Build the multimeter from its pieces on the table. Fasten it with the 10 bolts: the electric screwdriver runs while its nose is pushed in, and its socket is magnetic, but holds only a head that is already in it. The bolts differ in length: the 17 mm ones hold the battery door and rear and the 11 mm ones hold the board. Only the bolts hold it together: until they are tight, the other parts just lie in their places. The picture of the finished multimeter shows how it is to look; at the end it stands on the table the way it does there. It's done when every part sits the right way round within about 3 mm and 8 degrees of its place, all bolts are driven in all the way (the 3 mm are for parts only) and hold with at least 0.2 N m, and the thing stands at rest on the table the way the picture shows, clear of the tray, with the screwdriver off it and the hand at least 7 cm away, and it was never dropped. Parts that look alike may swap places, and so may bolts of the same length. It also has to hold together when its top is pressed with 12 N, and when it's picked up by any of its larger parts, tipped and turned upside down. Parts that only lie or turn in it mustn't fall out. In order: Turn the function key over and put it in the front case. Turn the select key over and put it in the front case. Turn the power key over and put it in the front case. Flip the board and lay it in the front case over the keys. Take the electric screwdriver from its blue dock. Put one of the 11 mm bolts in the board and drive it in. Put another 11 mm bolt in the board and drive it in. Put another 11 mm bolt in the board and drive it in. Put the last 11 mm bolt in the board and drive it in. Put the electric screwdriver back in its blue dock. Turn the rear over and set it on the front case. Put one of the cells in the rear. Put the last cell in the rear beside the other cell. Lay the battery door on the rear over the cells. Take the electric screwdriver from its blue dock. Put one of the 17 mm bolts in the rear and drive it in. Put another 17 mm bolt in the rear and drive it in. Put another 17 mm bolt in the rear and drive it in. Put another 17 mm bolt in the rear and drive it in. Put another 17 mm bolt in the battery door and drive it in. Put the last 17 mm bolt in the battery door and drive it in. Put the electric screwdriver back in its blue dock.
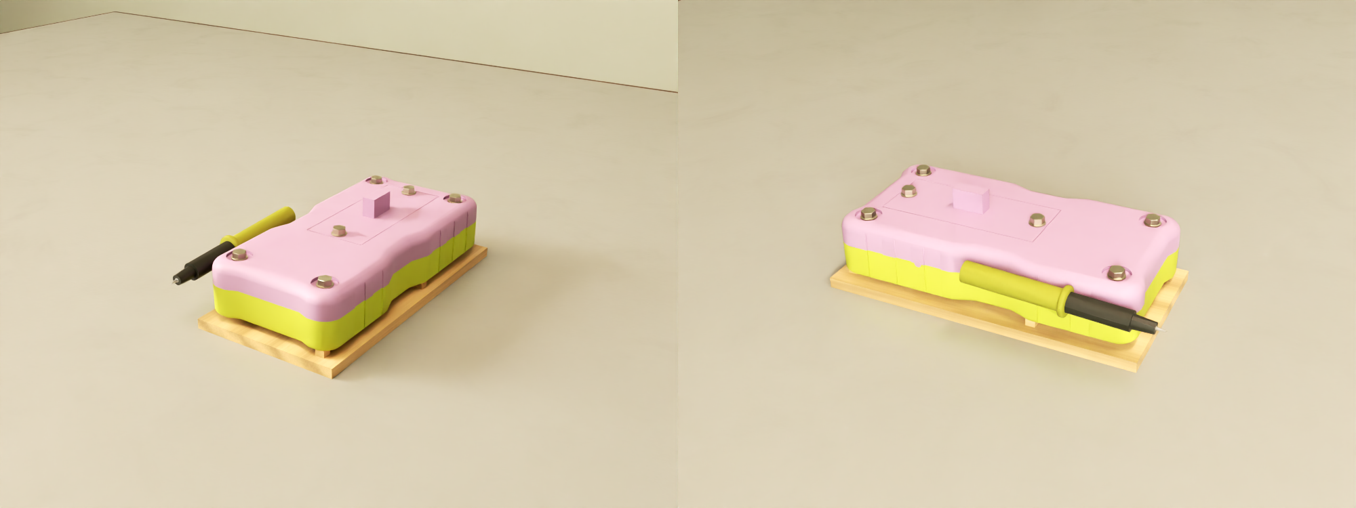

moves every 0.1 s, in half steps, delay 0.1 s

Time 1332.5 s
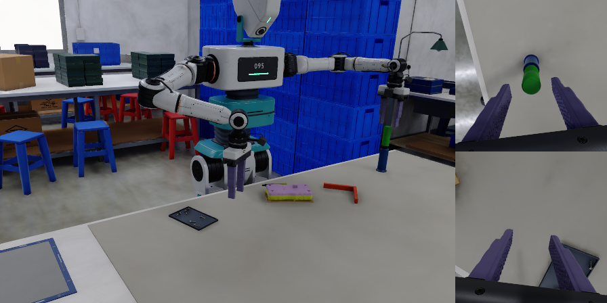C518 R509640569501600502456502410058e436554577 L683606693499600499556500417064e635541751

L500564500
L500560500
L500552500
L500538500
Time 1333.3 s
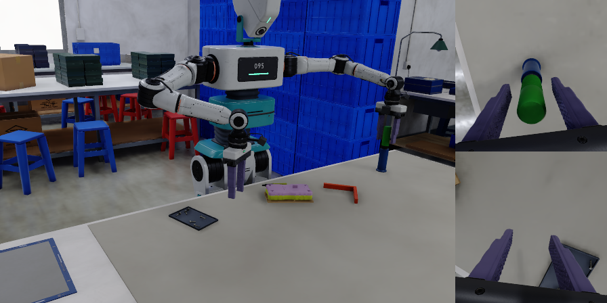C518 R509640569501600502456502410058e436554577 L683624693499600499556500417064e636542750

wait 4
L500500500500500500460
L500500500500500500460
L500500500500500500460
hold
L500500500500500500460
L500500500500500500466
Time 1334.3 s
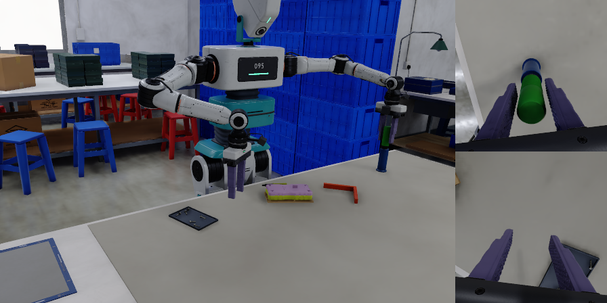C518 R509640569501600502456502410058e436554577 L683624693499600499556500417034e636542750

hold
hold
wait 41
R498502501500498500497
R482506498500486500500 L499492503
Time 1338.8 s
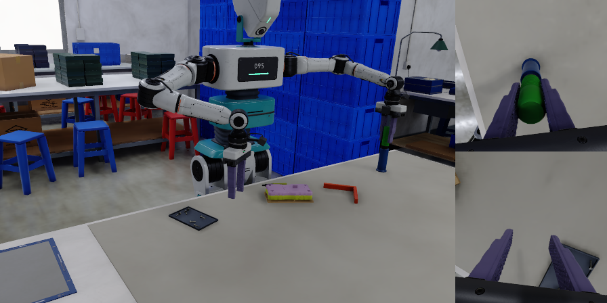C518 R509640569501600502456502410058e436554577 L683624693499600499556499417032e636542750

R459512494500468500500 L499482503
R432516489500450500497 L498460501
R413520485500436500500 L499438498
R407524485499428498497 L501422497
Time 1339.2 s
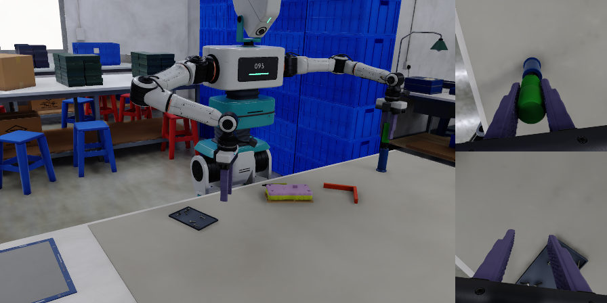C518 R499643567501600502484502401052e429553580 L683618694499600499556500417032e635542751

R407524485500426500500 L501414497
R407524485500428500497 L499412498
R407524485500428500500 L497414497
R409524485500428500497 L484430485500498500500
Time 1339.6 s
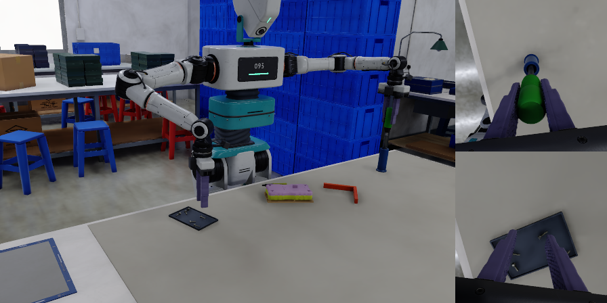C518 R479648565500600502538502408046e415550589 L683600693499600499556499417032e635541751

R413522485501430502500 L467452468500496500500
R429518488501442502497 L447478449500492500500
R448514492500458500500 L431496434500490500500
R473508495500478500497 L421504431500488500500
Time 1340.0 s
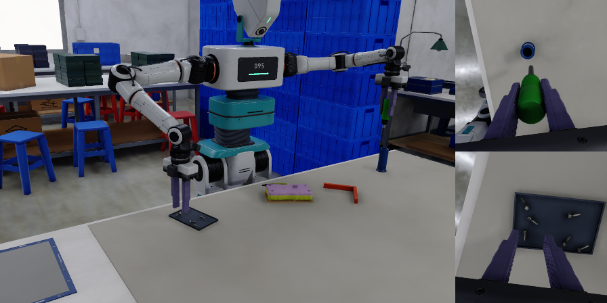C518 R461652563499600502576502435040e407546597 L674591685500600499560499420032e636539749

L421502431499488503500
R500500500500498500497 L420502429499490503500
L420504429498490501500e514484463
R500500500500500500497 L420504429498488501500
